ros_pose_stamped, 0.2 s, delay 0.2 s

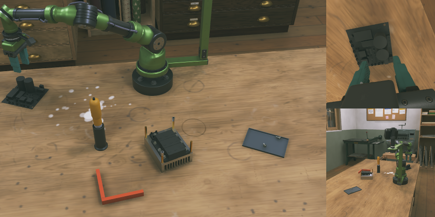R -12 -512 132, 0 0 -100, -91 42 0, 48. Camera 1372 -139 1070, -74 10 -66, 13 99 0
pose: {position: {x: -0.0117, y: -0.5125, z: 0.1319}, orientation: {x: -0.539, y: 0.842, z: 0.000, w: 0.002}}
gripper: {position: 0.0481}

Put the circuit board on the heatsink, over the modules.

pose: {position: {x: -0.0160, y: -0.5162, z: 0.0930}, orientation: {x: -0.535, y: 0.845, z: 0.001, w: 0.002}}
